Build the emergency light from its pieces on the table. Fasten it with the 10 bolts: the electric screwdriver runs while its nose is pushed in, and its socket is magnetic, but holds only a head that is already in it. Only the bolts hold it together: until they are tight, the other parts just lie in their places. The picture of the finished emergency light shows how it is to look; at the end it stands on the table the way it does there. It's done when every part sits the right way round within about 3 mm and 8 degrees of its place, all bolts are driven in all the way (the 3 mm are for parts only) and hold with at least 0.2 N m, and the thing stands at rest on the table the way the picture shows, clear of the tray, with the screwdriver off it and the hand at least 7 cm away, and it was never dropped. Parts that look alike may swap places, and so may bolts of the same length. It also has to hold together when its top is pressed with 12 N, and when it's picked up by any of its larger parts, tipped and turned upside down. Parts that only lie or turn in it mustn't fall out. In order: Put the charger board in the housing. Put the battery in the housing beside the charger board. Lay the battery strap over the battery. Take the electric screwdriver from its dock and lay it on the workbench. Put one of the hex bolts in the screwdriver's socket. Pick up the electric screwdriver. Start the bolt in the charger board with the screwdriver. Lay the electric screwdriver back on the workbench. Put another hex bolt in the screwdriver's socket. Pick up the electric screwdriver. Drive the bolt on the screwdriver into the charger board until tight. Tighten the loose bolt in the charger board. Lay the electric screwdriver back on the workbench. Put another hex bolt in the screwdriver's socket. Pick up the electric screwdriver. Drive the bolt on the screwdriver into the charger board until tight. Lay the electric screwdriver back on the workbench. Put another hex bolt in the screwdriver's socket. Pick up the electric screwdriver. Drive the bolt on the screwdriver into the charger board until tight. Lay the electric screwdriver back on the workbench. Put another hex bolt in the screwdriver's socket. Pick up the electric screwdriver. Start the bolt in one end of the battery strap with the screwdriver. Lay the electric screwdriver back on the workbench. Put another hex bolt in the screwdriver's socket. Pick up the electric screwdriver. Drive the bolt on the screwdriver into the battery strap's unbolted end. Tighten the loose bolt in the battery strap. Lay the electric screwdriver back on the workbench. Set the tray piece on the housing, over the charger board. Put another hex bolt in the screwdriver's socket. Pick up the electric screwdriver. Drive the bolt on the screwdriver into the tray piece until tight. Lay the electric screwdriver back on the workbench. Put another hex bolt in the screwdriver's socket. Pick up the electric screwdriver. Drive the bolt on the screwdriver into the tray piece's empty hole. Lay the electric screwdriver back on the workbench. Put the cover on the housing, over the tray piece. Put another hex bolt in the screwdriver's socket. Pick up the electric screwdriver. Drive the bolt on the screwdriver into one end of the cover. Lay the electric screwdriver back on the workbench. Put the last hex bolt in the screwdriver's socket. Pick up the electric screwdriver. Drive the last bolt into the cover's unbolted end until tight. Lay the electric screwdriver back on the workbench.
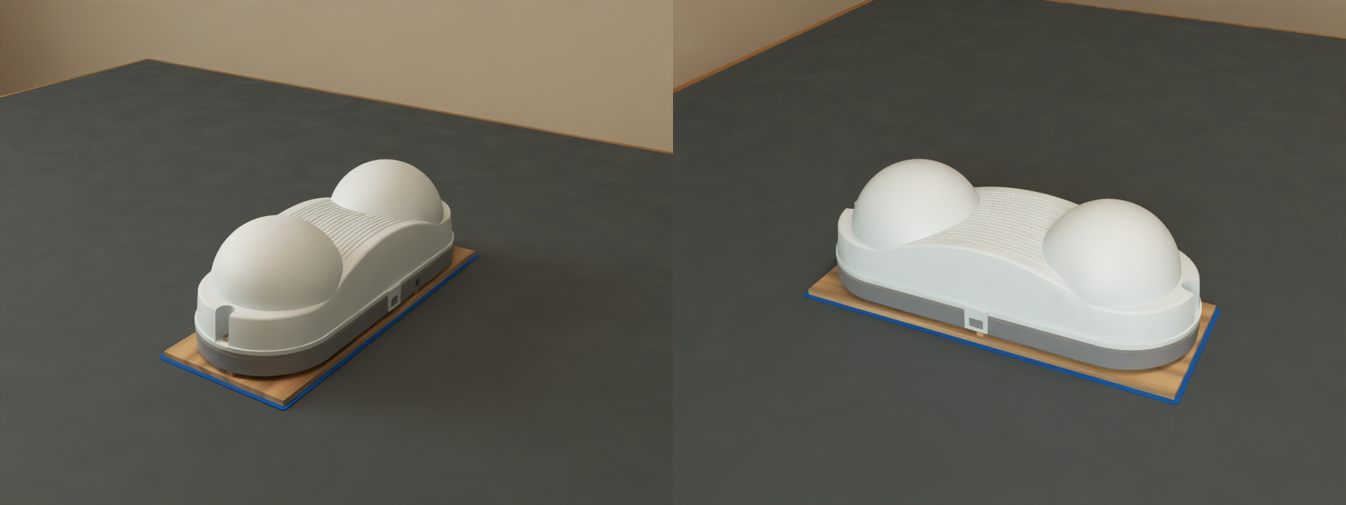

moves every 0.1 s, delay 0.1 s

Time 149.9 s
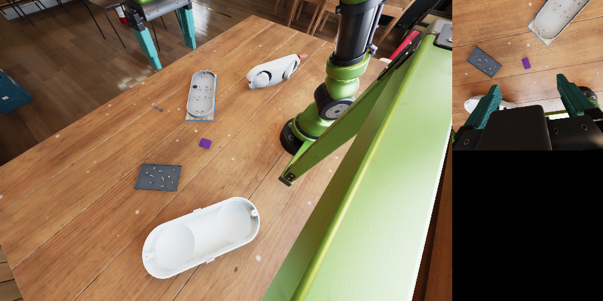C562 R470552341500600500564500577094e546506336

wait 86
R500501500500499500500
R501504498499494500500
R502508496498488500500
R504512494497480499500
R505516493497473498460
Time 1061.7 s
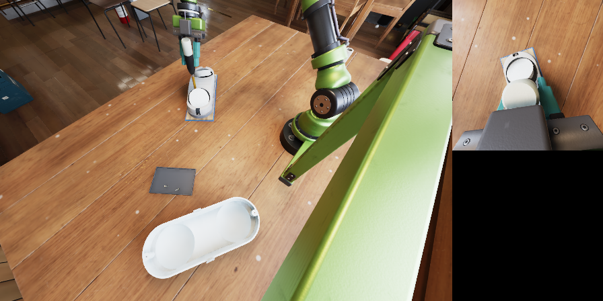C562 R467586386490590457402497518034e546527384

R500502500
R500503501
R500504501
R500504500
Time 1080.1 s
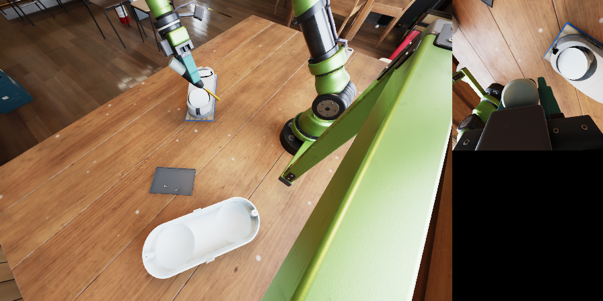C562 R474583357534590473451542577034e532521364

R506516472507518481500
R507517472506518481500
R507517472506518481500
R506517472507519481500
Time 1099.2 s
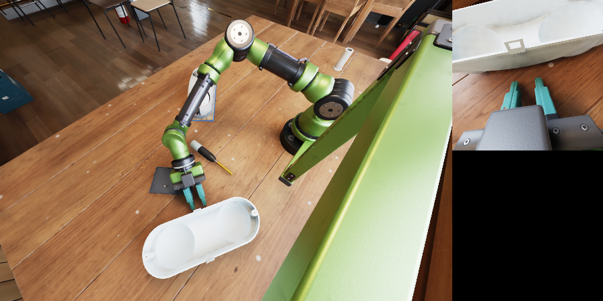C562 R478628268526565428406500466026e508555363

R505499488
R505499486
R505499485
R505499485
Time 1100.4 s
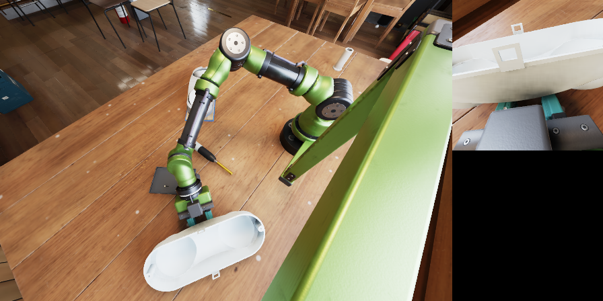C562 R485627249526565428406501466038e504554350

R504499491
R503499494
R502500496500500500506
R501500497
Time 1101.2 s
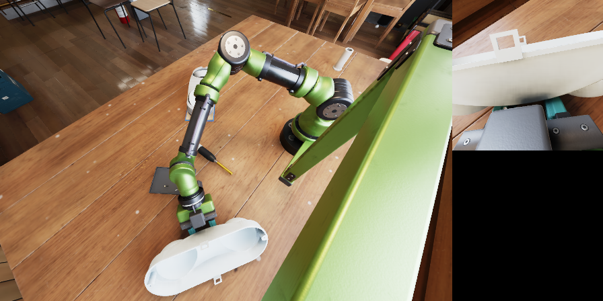C562 R487627244526565428406500466044e503554346

R501500500500500500504
hold
R501501500500500500513
hold
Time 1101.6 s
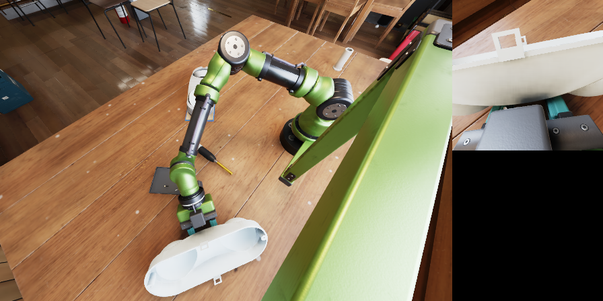C562 R487627244526564428406500466049e503554347

hold
hold
R501501499
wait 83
R501500499
R501496499
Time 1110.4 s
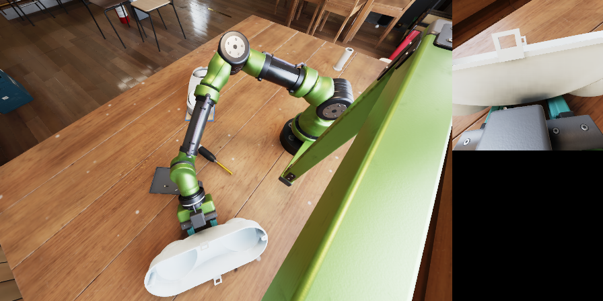C562 R487627243526564428406500466051e503554347

R501491499
R500483500
R500476502501500499500
R501471505501502497500
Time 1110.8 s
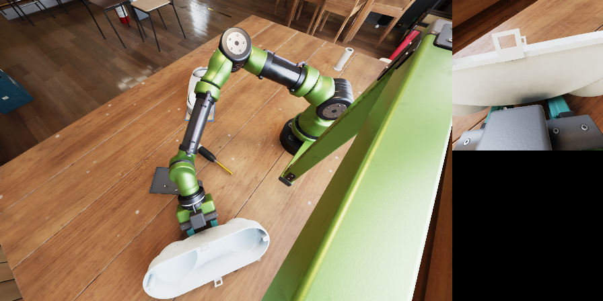C562 R488623243526564428406500466051e504552347

R502468510502505495500
R502466516503507491500
R503466521504510488500
R506469526505512486500
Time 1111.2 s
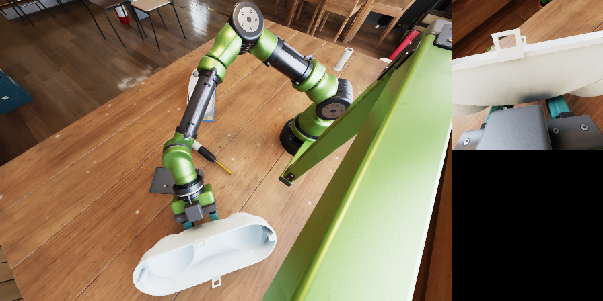C562 R488609248527565428404509473051e510541350

R508472529505513484500
R507476531505515482500
R506480533505515482500
R506482533504515482500
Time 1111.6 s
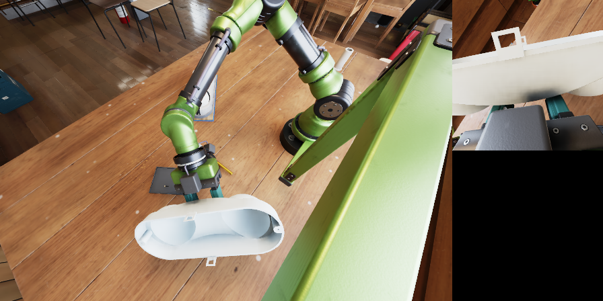C562 R491597260527564428406534495049e520530358

R506484532503516482500
R506486532503516482500
R507487532503516482500
R506488532502516482500
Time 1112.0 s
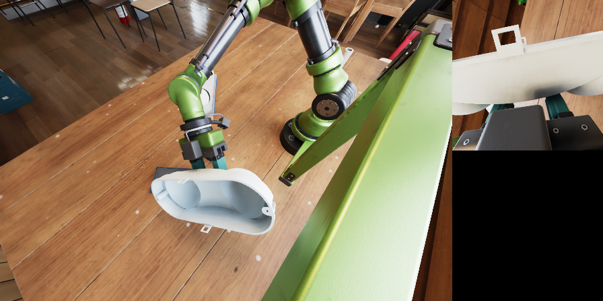C562 R494590275526561425421558519049e532522365

R505489531501516482500
R505489531501516482500
R505490532500517482500
R506491532500517482500
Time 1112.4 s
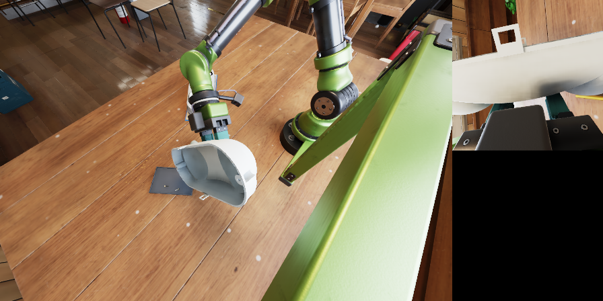C562 R496584289522556420447576538050e544517369

R507492531499517483500
R506493531498517483500
R505494532498517483500
R504494531498517483500
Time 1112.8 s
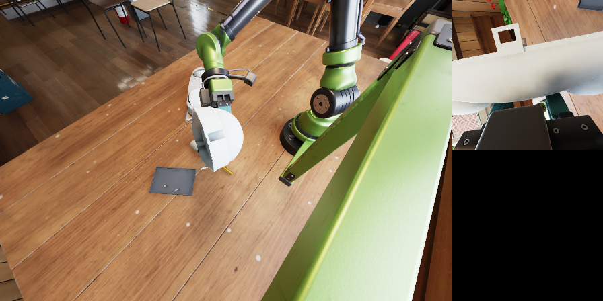C562 R499581303514549414481586547050e556512370

R504494530497517483500
R504495530496517484500
R504496530495517485500e517497501
R504496531495518485500
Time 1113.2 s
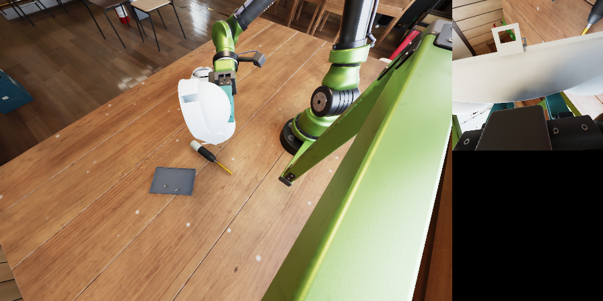C562 R501578317502543410517589543049e564509368

R504497532495518485500
R504499532494518485500
R503500532493518486500
R503501532492518486500e506499499
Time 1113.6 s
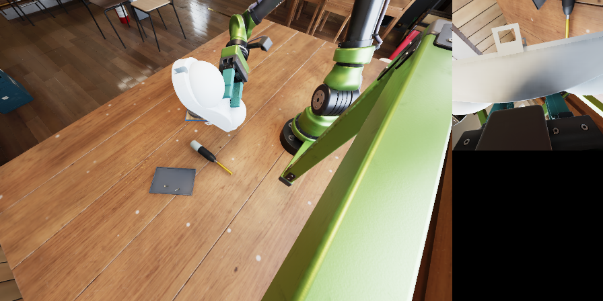C562 R503577331485537408547584526050e571508368

R504501532492518487500e501497495
R503501533492518488500e500498496
R502502533491518488500
R503503533490519488500e501501503
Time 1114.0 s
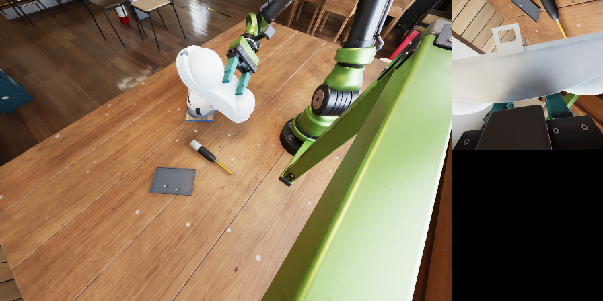C562 R505577346466530411567574499049e572508366

R503503534490519489500
R503504534490519490500
R503505534490519491500
R503506534489519491500e500503505
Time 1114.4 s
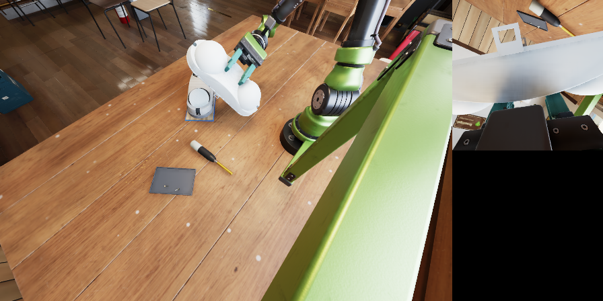C562 R506579362445524420574559467050e574509369

R503507535488520492500
R504508535488520493500
R505509536488520494500
R504510536489520494500
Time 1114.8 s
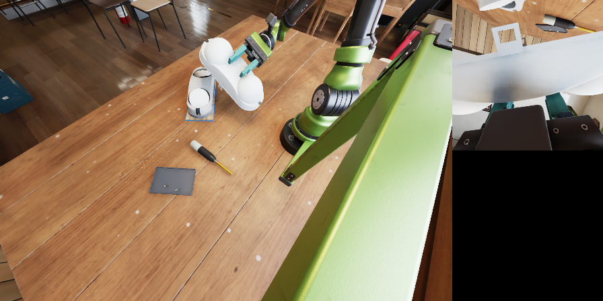C562 R508582377426519436565541436050e575511372

R503511536488521495500
R504513536488521497500
R506515536488520497500e499509513
R505517533489518498500e493510514
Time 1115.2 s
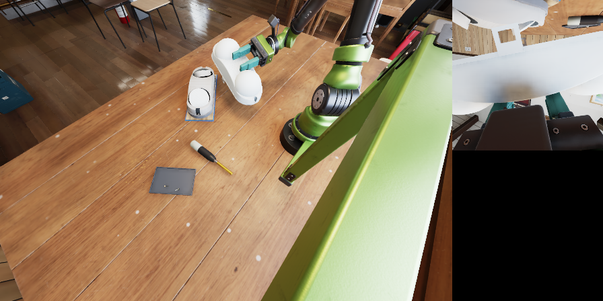C562 R510588394410515459543522413050e577514377

R503519530490517499500
R503520524492514499500
R503520518494511500500
R503519514496508500500
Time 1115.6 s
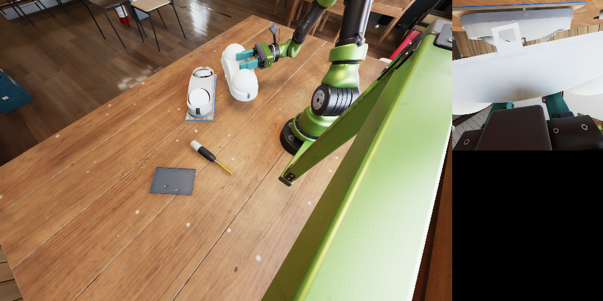C562 R512596407403512481520507402050e576519384

R503519512497506500500
R502520508497504500500
R501521505498503500500
R500519502
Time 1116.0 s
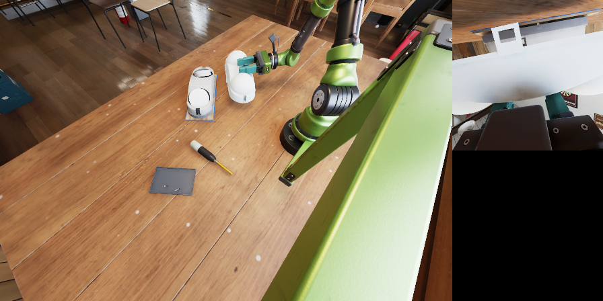C562 R513605412401511490510501400050e576526391

R500515501
R500510500
R499506500
R500505500
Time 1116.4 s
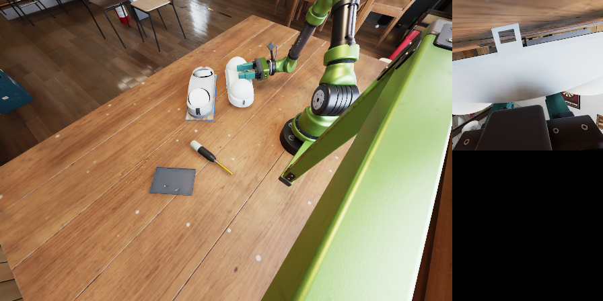C562 R513612413401511492509500400051e576531395

hold
hold
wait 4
R502503500500500500490
R502503500500500500490
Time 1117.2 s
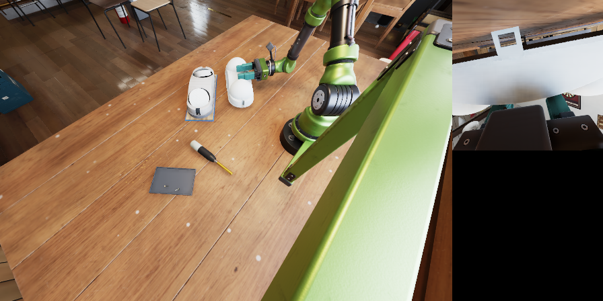C562 R512612413401511492508500400051e576531396

R502503499501500500490
hold
R501502499500500499497
hold
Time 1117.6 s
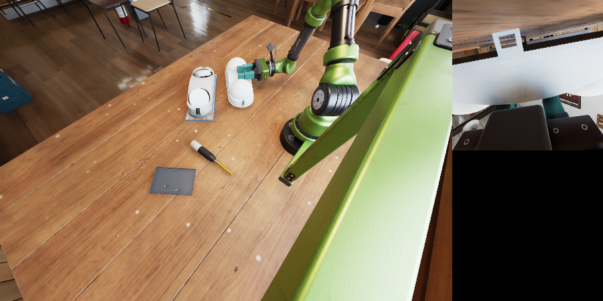C562 R513612413401510492508500400041e576532396

R500500500500500500500
R500500500500500500507
hold
hold
hold
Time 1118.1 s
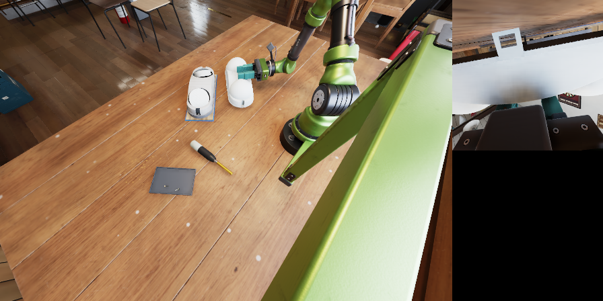C562 R513612413401511492508500400038e576532396

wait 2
R501499500
R502497500
R506496501
R514495502
R521494502
